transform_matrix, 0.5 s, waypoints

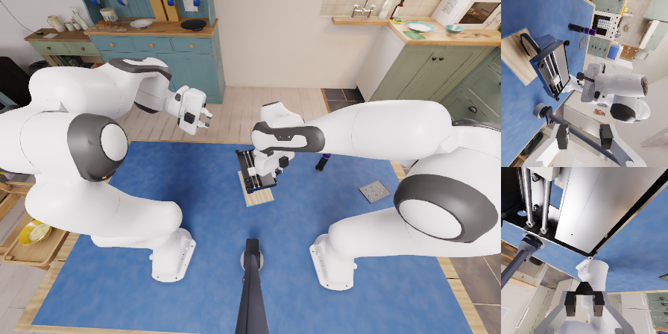R 312 -95 260, -45 -17 -88, 66 -73 -20, 19. L 489 209 379, -24 -91 -34, 16 -39 91, 35. Camera -89 3 901, 55 2 -83, 4 -100 0
right matrix: 0.606 0.658 -0.447 0.312 0.665 -0.727 -0.168 -0.095 -0.436 -0.196 -0.879 0.260; gripper: 0.019
left matrix: 0.956 0.163 -0.243 0.489 -0.164 -0.388 -0.907 0.209 -0.242 0.907 -0.344 0.379; gripper: 0.035

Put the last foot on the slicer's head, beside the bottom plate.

right matrix: 0.601 0.652 -0.463 0.302 0.514 -0.758 -0.401 -0.102 -0.612 0.003 -0.791 0.224; gripper: 0.014
left matrix: 0.956 0.165 -0.241 0.489 -0.162 -0.388 -0.907 0.209 -0.243 0.907 -0.345 0.379
